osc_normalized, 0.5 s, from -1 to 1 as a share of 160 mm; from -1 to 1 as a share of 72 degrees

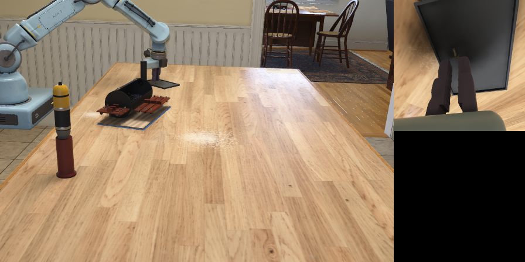R 596 281 31, -8 6 -100, 62 79 0, 10. Base. Camera 844 -1648 488, -3 94 -34, 100 4 3

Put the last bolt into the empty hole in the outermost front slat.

[0.089, -0.066, 0.063, 0.223, 0.290, 0.006, 0.72, 0.000, 0.000, 0.000]
